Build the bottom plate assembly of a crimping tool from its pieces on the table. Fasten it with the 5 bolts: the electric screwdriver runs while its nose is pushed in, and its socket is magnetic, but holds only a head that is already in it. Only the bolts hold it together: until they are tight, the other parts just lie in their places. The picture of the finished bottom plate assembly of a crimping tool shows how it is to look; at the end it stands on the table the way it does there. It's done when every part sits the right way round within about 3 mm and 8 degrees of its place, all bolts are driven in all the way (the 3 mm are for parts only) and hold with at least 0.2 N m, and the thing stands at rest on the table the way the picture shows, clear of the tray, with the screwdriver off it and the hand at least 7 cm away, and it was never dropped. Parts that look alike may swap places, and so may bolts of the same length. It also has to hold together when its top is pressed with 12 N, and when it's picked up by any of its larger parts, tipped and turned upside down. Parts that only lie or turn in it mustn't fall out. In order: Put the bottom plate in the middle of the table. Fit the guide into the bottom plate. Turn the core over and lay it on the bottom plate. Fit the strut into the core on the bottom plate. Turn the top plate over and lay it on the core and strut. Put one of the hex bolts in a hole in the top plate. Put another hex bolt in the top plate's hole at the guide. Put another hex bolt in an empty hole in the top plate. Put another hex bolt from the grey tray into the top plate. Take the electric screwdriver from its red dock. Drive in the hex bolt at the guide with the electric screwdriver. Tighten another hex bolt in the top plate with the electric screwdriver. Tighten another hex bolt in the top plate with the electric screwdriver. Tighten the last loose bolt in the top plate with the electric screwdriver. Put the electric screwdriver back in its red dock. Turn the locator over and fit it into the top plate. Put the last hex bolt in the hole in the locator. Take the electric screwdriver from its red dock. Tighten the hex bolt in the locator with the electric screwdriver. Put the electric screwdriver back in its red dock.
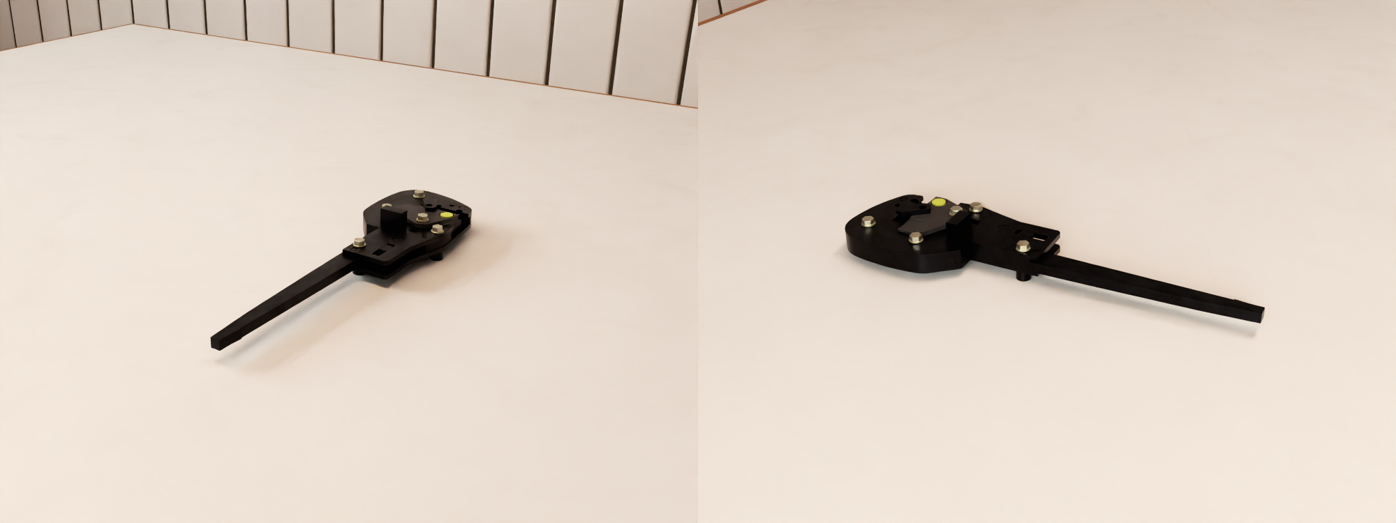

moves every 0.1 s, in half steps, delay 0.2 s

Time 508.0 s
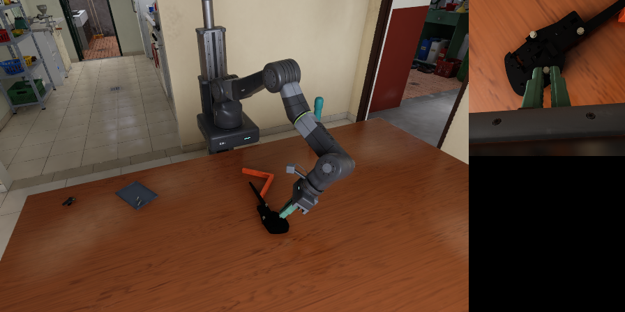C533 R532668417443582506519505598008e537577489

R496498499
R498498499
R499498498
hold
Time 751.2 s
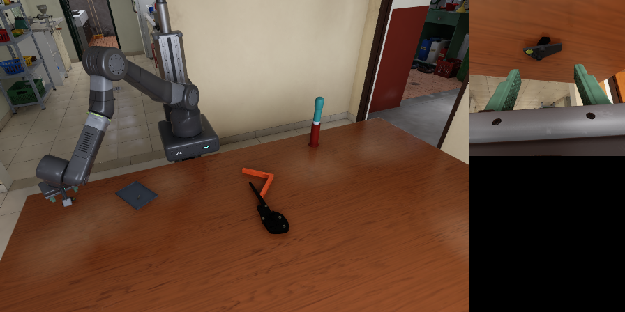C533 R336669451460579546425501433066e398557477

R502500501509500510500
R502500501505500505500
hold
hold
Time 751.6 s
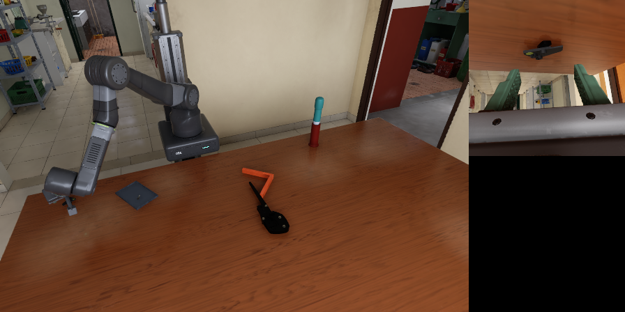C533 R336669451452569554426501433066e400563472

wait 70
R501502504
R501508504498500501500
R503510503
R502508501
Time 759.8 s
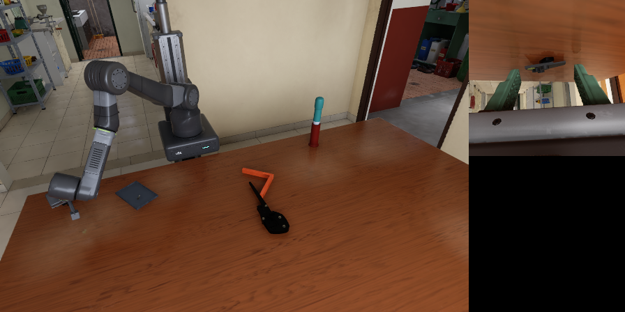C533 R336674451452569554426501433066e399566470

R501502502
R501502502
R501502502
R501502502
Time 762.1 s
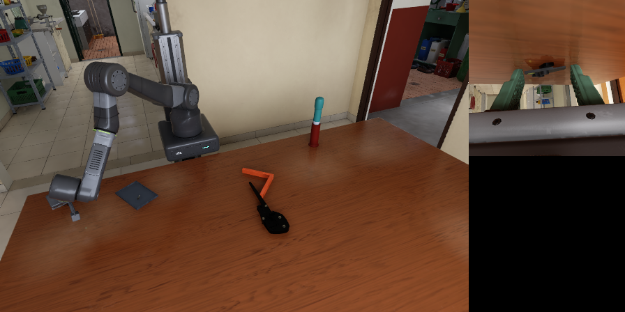C533 R336676451452570554425501433057e399567470

R502498501500500500497
hold
R501498502501500502497
hold
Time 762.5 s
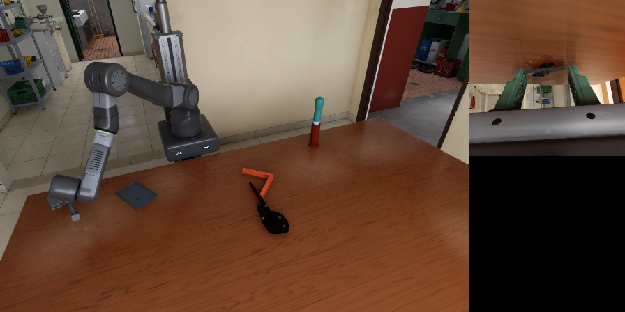C533 R336676451453570554425501433051e399567470

R501498502500500500497
hold
hold
hold
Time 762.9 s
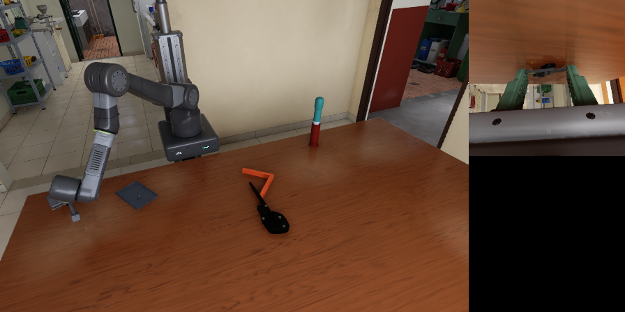C533 R336676451452569554425501433047e399568470

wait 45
R502498501498500499500
R502496501495500495500
R502492501489500491500
R506488498484500486500
R507486496478500481500
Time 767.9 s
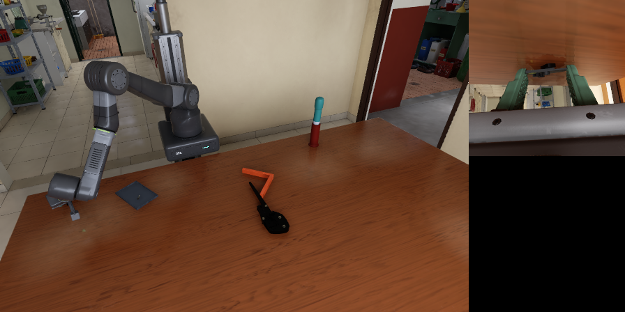C533 R337676451454572552425501433047e399567470

R507486496475502478500
R508486498475502476500
R507488496473500477500
R507488494473500477500
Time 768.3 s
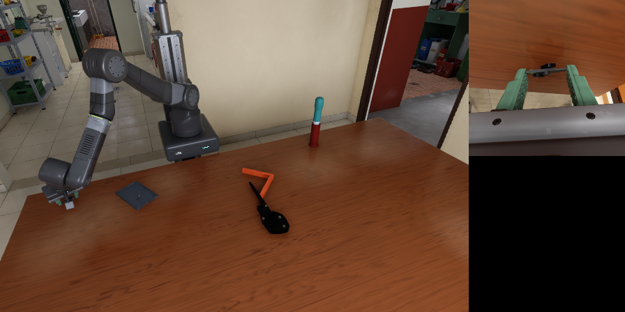C533 R338673450466586539425501434047e398559476

R507490494473500477500
R505492496473500477500
R505494496474500474500
R505494496474500474500
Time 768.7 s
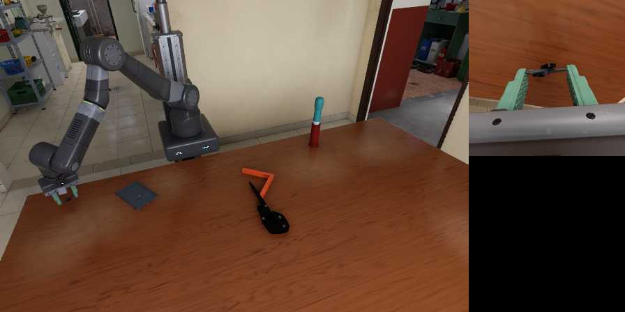C533 R339671448483597520425501434047e395551484

R505494496473500477500
R508494498473500477500
R508496498473500477500
R505496496473500477500
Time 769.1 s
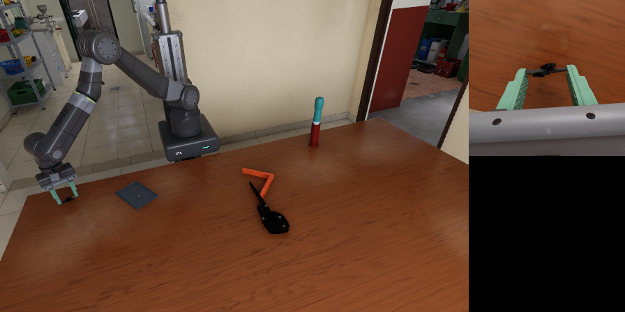C533 R340670447502600500425501433047e391547490

R503498497473500477500
R504498499474500474500
R506500498474500474500
R504500499473500477500
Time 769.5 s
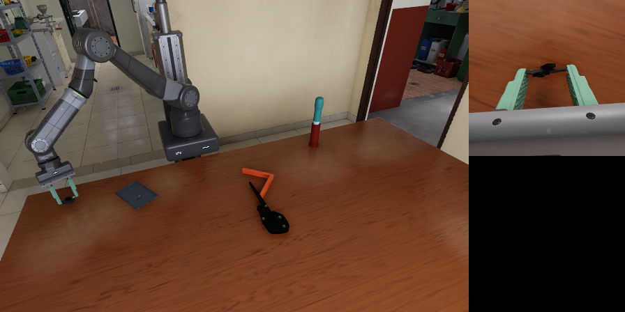C533 R341670446520596479426501433047e384547496

R502502501473500477500
R501502502472500475500
R499502504472500475500
R494504510475500478500
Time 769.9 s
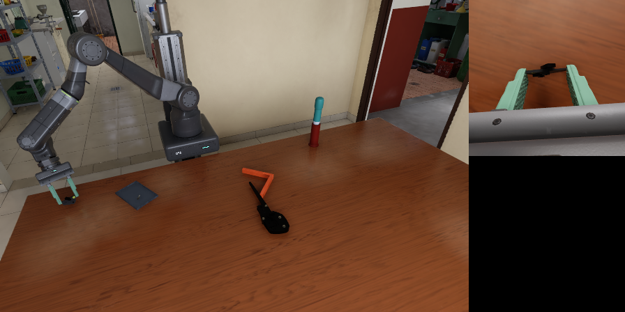C533 R342671446537584460426501433047e376550500

R488508516478500481500
R485512519492500492500
R486510518511500509500
R492506515524500520500
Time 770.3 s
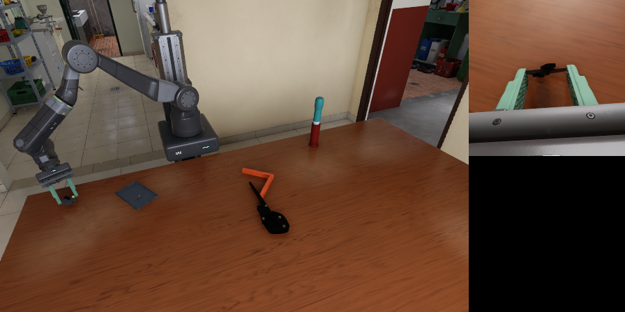C533 R339672448549569447426501433047e365557504

R494506510527500523500
R496508507528500525500
R496508507528500525500
R495508505528500525500
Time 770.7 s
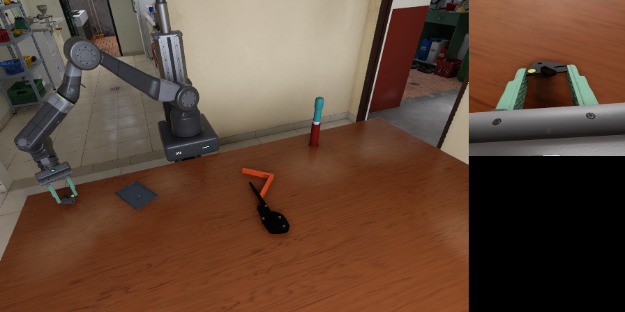C533 R337674451538583460426501433048e369554503

R497508505528500525500
R499508504528500525500
R499510504528500525500
R501510502525500524500
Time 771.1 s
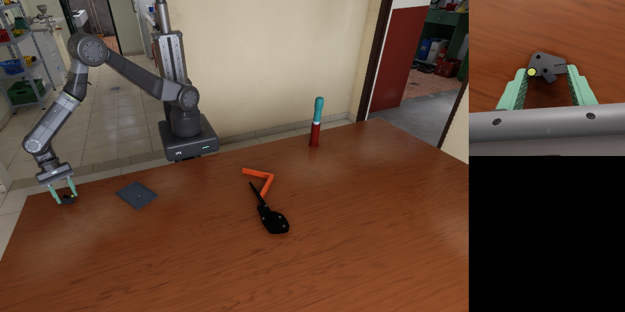C533 R336675452521595478426501433048e377550498

R501508502522500521500
R501506502517500516500
R501502502512500511518
R502500501506500507500
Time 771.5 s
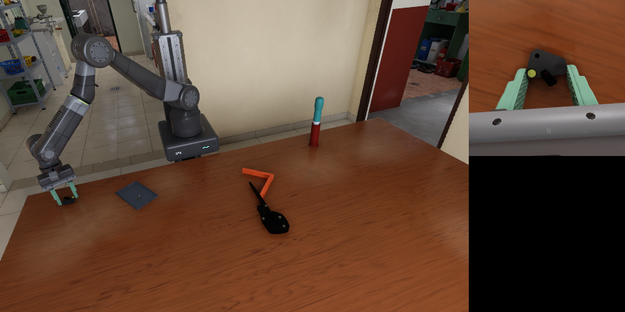C533 R335677453505600496425501433048e383550493

R502500499
hold
hold
hold
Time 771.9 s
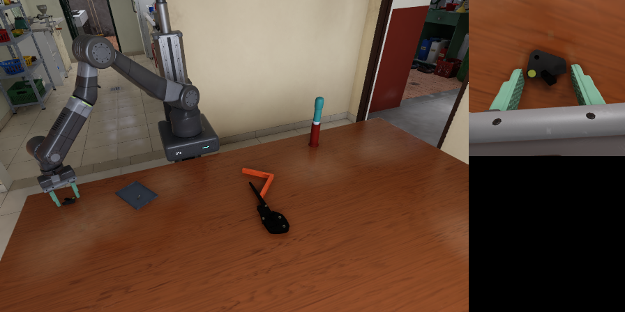C533 R335677452501600500426501433066e385551491

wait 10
R501492504
R501480504
R502474501
R502474501
R502482499
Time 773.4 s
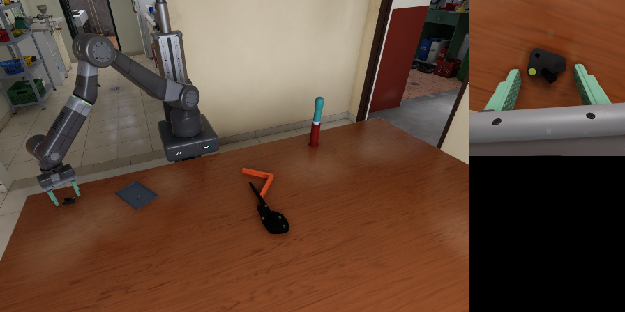C533 R335675453501600500425501433066e386549492

hold
hold
hold
hold
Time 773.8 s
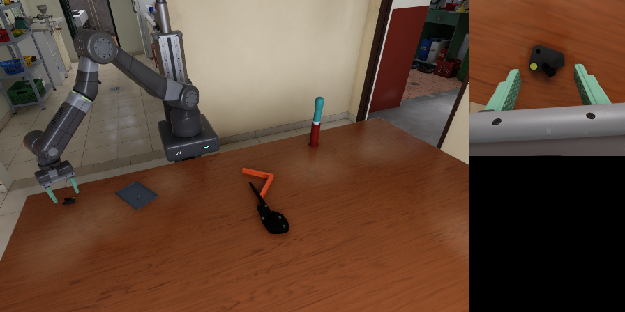C533 R335672452501600500425501433066e387548493

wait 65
R501500502
R501504502502496499500
R501506502502492499500
R501508502500492500500
R501508502
R501508502
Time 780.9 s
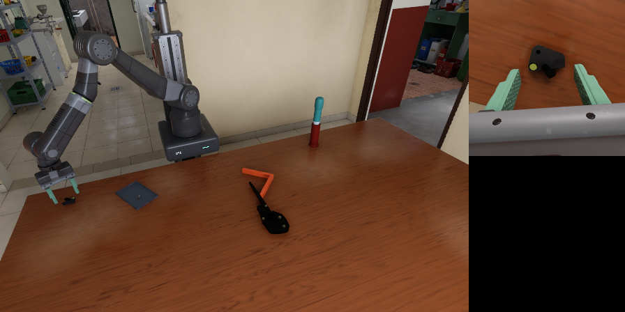C533 R335673452501600501427502431066e386548492

R502506501
R502506501
R501506502
R501506502
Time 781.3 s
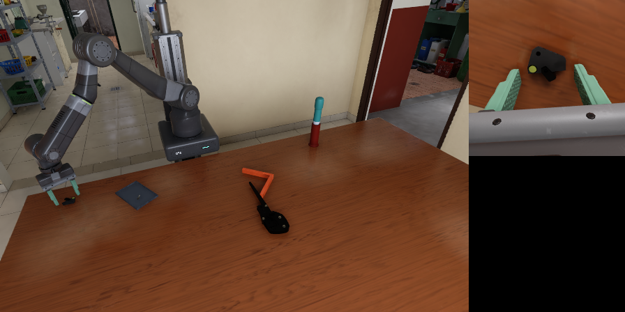C533 R335675453501600501429502430066e386550491

R501504502
R501504502
R501504502
R502504501
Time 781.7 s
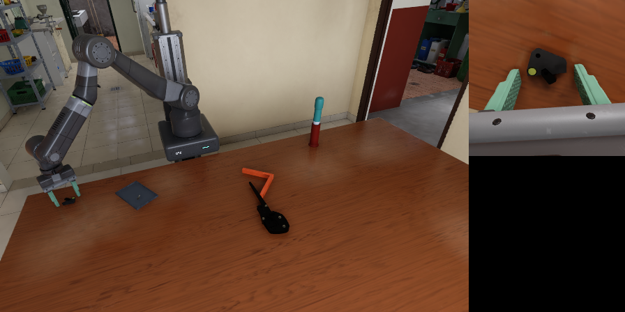C533 R335677453501600501429502430066e385550491

R502504501
R501498502
hold
hold
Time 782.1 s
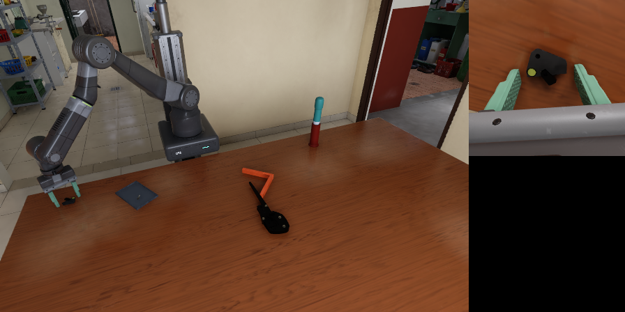C533 R335677453501600501429501430066e385551491

hold
R502498501
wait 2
R501494502
R501490502500498500497
hold
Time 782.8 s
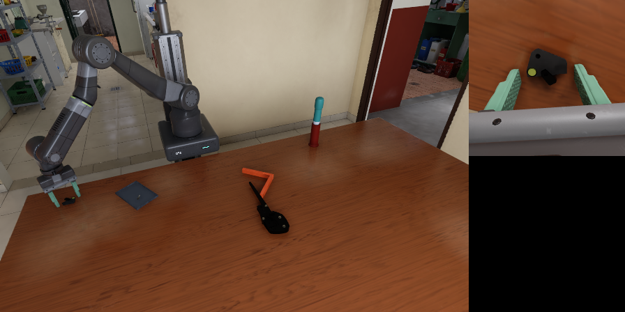C533 R335677453501600501429502430066e385551491

hold
hold
hold
R502498501500502500497
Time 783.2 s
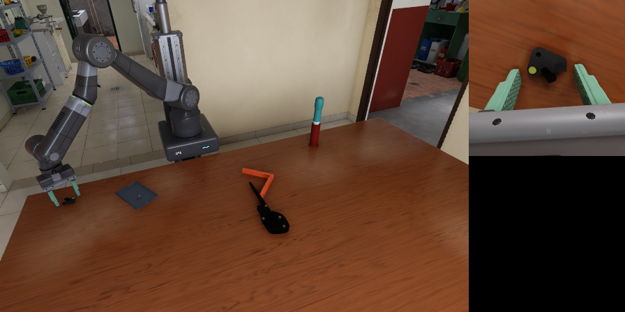C533 R335676453501600501429502429066e385550491

hold
R501498502500500500497
hold
R500498500500500500497
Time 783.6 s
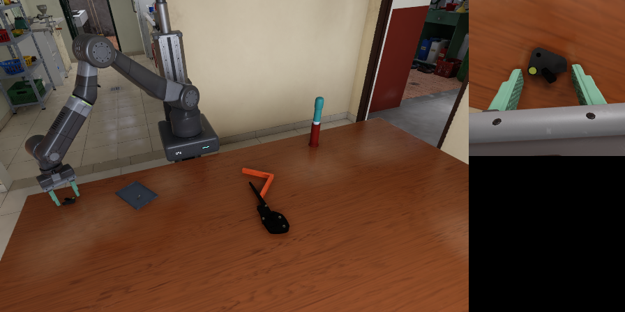C533 R335676453502600501429502430060e385550491

hold
R502498501499500502497
hold
R501498502500500500497
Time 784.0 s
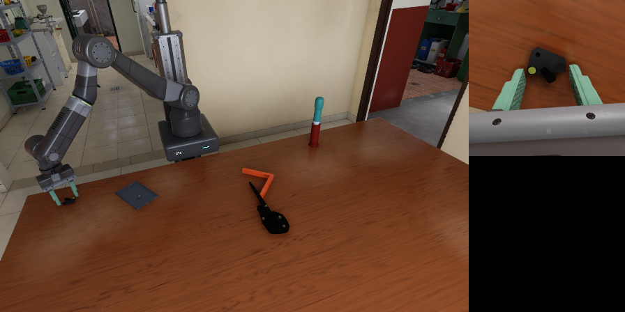C533 R335676453502600501429502430054e385550491

hold
R501500502500500500497
hold
R502498501500500500497
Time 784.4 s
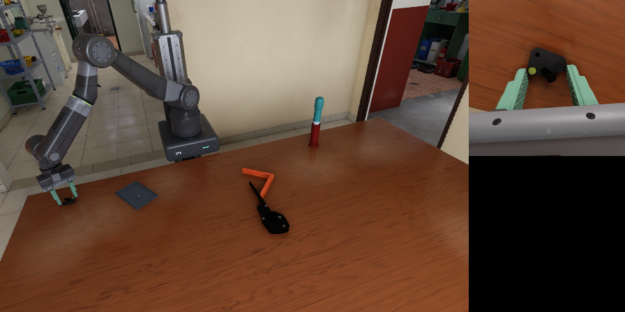C533 R335676453501600501429501430048e385550491

hold
R501498502500500500497
R501498502
R501500502500500500497
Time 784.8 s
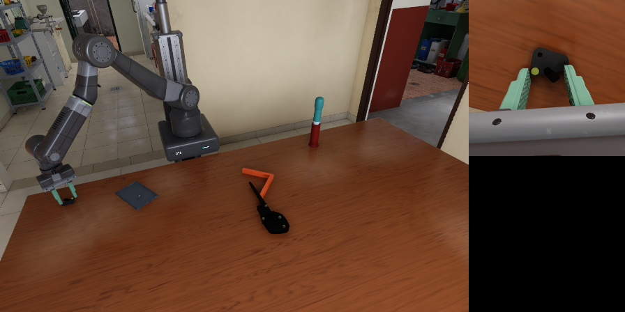C533 R335676453501600501429501430042e386550491

hold
R502500501500500500497
hold
R501500502500500500497
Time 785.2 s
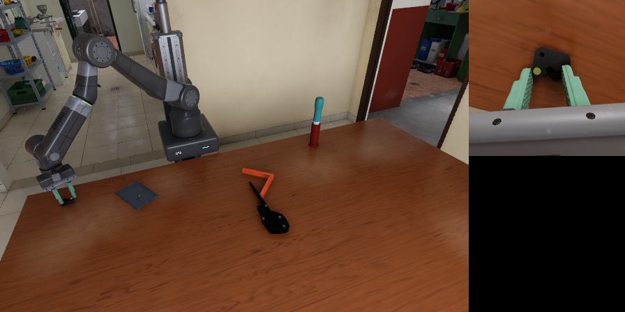C533 R335676453501600501429502430036e385550491

R501500502500500500497
R501500502500500500497
hold
R502500501500500500497
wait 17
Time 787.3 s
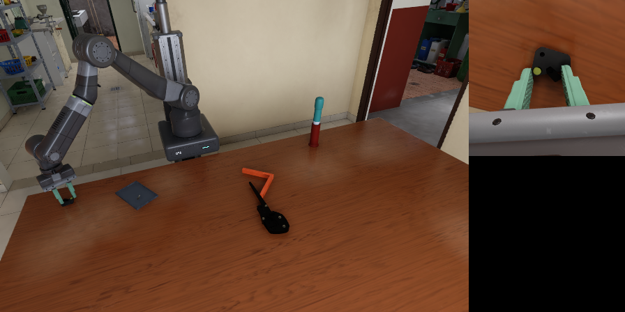C533 R335676453501600501429502430035e386550491

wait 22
R500500500500500500531
hold
hold
hold
hold
hold
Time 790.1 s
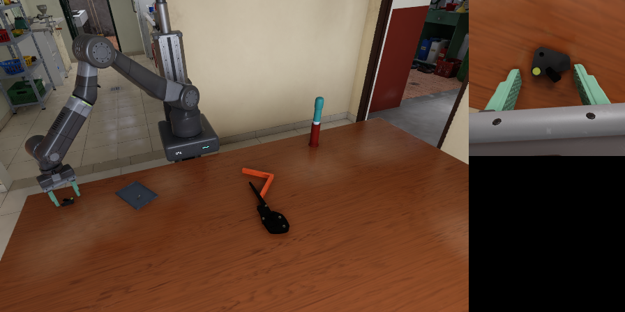C533 R335676453501600501429502430066e385550491

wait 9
R501496502
R501488502
R501478502
R500478500
R500486500
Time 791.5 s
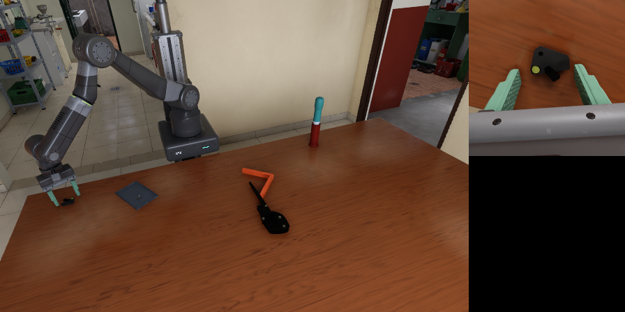C533 R335675453501600501429502430066e386550491

R500492500498498501500
hold
R502498501500500500500
hold
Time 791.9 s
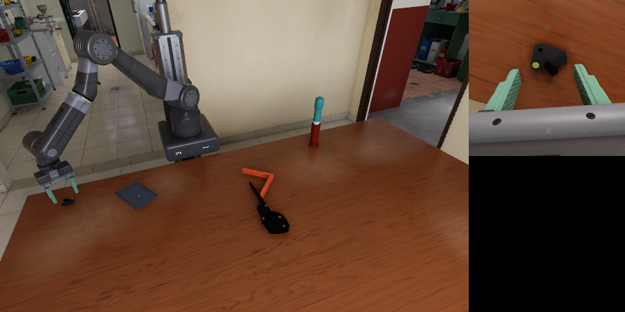C533 R335672452501600501429501429066e387548493

hold
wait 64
R501500502
R500504500500496500500
R498506499500492500500
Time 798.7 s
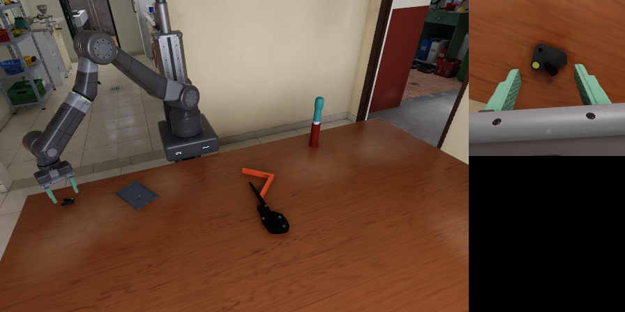C533 R335672452501600501429501429066e387548492

R498508499500492500500
R499508498500494500500
R500506500
R501506502
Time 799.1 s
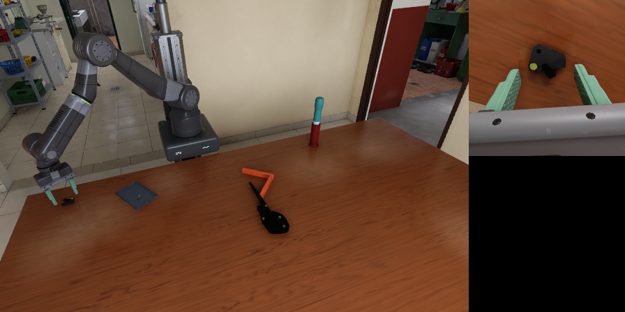C533 R334674452501600501433502426066e386549492

R501508502
R502508501
R502506501
R502504501
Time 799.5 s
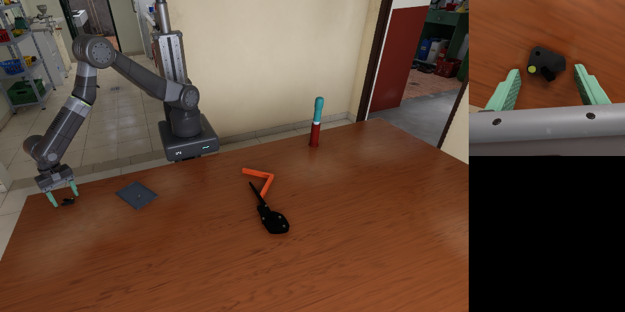C533 R334676452501600501433502425066e385551491

R501504502
R501504502
hold
R501498502
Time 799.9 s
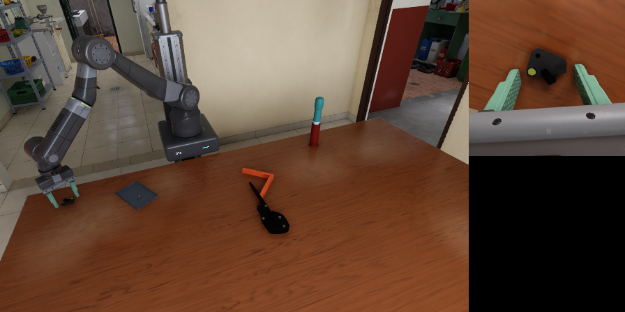C533 R334677452501600501433502425066e385551490

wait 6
R502494501
R502490501500500500497
hold
hold
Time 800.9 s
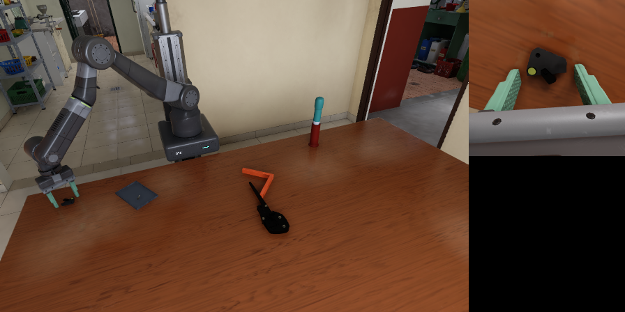C533 R334677452501600501433502425066e385551490

hold
R501498502498500501497
hold
R501498502500500500497
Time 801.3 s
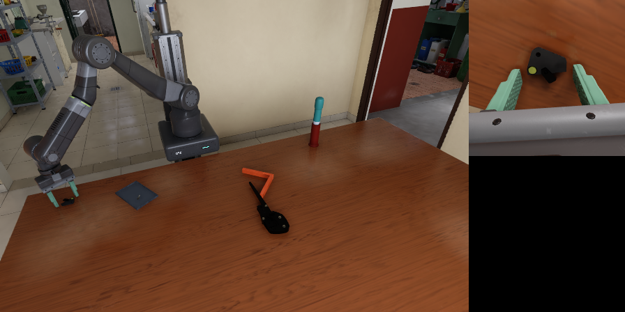C533 R335676452501600501433502425060e385551491

hold
R502500499500500500497
hold
R501498502500500500497
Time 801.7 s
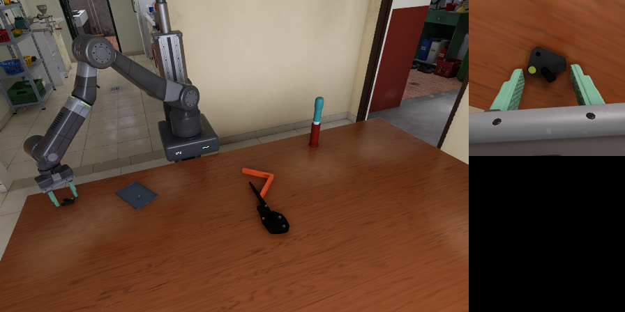C533 R334676452501600501433501425054e385551491

hold
R501498502500500500497
hold
R502498501500500500497
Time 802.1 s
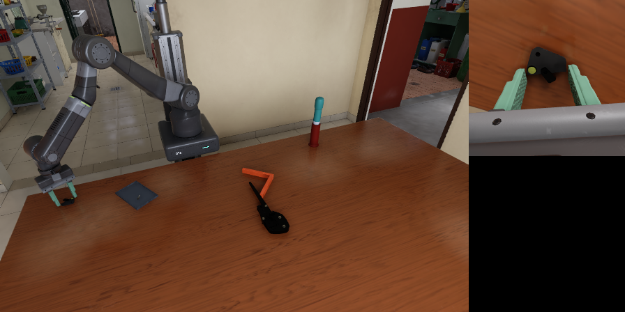C533 R334676452501600501433502425048e385551491

hold
R501498502501500502497
hold
R501498502498500501497
